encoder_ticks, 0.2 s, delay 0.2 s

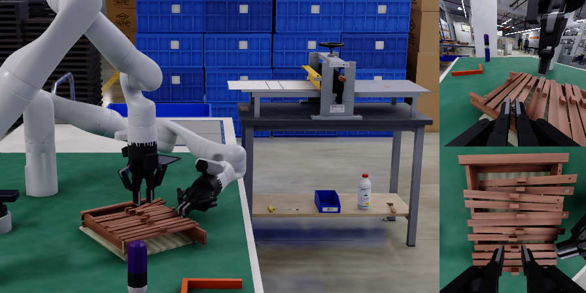R joints 10 37 -39 102 28 52 63, 420 -71 123, -1 0 -100, 83 56 0, 28. L joints -17 109 -93 59 -154 -74 -90, 527 -20 70, -46 -87 -17, -89 46 8, 6. Camera 585 -1731 669, 2 97 -24, 100 -2 0
2162,2468,1608,3203,2370,2635,2763,28,1854,3287,988,2722,300,1202,1024,6

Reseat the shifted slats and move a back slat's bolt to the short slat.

2161,2468,1608,3203,2370,2635,2763,28,1854,3286,987,2719,300,1200,1025,0
